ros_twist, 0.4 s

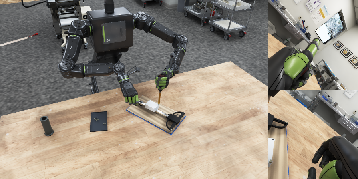R 579 -45 91, 29 5 -96, 95 5 29, 2, tips 18 34 106, 18 60 108, 7 44 74, -10 40 66, -21 39 59. L 589 46 254, -1 -99 10, -99 -1 -11, 0, tips 66 -94 79, 21 -39 75, 5 -32 66, -11 -31 65, -29 -44 75. Base. Camera 1402 -387 907, -73 30 -62, 38 93 1

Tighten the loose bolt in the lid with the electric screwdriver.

right_twist: {linear: {x: 0.000, y: 0.000, z: 0.000}, angular: {x: 0.00, y: 0.00, z: 0.00}}
right_gripper: {position: 0.001}
right_thumb: {thumb_x: 0.000, thumb_y: 0.000, thumb_z: 0.000}
right_index: {index_x: 0.000, index_y: 0.000, index_z: 0.000}
right_middle: {middle_x: 0.000, middle_y: 0.000, middle_z: 0.000}
right_ring: {ring_x: 0.000, ring_y: 0.000, ring_z: 0.000}
right_little: {little_x: 0.000, little_y: 0.000, little_z: 0.000}
left_twist: {linear: {x: 0.000, y: 0.001, z: -0.007}, angular: {x: 0.00, y: 0.00, z: 0.00}}
left_gripper: {position: 0.000}
left_thumb: {thumb_x: 0.000, thumb_y: 0.000, thumb_z: 0.000}
left_index: {index_x: 0.000, index_y: 0.000, index_z: 0.000}
left_middle: {middle_x: 0.000, middle_y: 0.000, middle_z: 0.000}
left_ring: {ring_x: 0.000, ring_y: 0.000, ring_z: 0.000}
left_little: {little_x: 0.000, little_y: 0.000, little_z: 0.000}
cmd_vel: {linear: {x: 0.000, y: 0.000}, angular: {z: 0.000}}
